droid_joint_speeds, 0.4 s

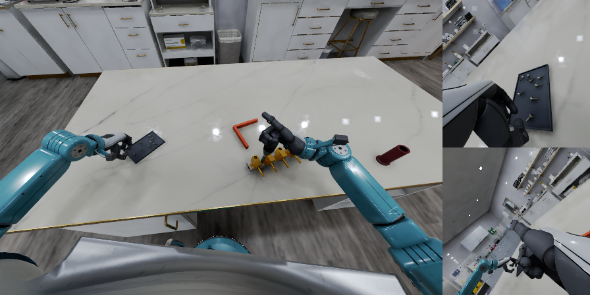R joints 25 37 -28 103 128 -52 11, 417 -69 201, -50 86 9, 87 50 -1, 0, tips 66 95 79, 21 32 69, 4 30 66. L joints -3 54 5 114 41 -61 22, 451 418 24, 0 0 -100, -100 -6 0, 4, tips 18 -33 106, 18 -61 107, 6 -43 74. Torso joints 250. Base. Camera 163 7 533, 57 6 -82, 10 -100 0

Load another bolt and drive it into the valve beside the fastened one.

[0.00, 0.00, 0.00, 0.00, 0.00, 0.00, 0.00, 1.00, 0.000, 0.000, 0.000, 0.000, 0.000, 0.000, 0.000, 0.000, 0.000, -0.02, 0.00, 0.02, -0.01, -0.01, 0.01, 0.00, 0.96, 0.000, 0.000, 0.000, 0.000, 0.000, 0.000, 0.000, 0.000, 0.000, 0.000, 0.000, 0.000, 0.000]
